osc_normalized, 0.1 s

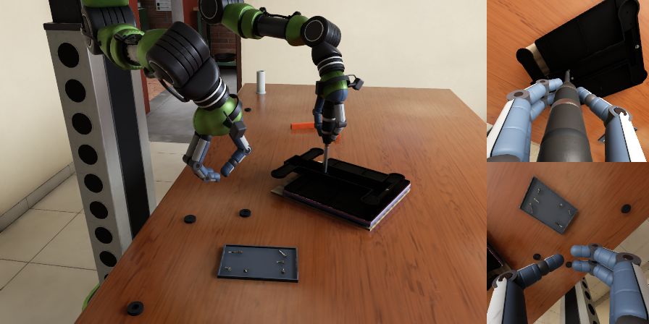R 371 -392 172, -2 -5 -100, -65 -76 5, 9, tips 0 -14 130, 12 13 131, -12 13 131. L 541 -49 147, 0 2 -100, 57 -82 -2, 20, tips 0 19 144, 12 -17 146, -12 -19 146. Base. Camera 600 -1011 511, -25 87 -42, 96 27 -2

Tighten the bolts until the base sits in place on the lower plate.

[0.000, 0.000, 0.000, 0.000, 0.000, 0.000, 0.85, 0.000, 0.000, 0.000, 0.000, 0.000, 0.000, 0.000, 0.000, 0.000, 0.003, 0.000, -0.001, 0.000, 0.000, 0.000, 0.92, 0.000, 0.001, 0.006, 0.000, 0.000, 0.000, 0.000, 0.000, 0.000, 0.000, 0.000, 0.000]
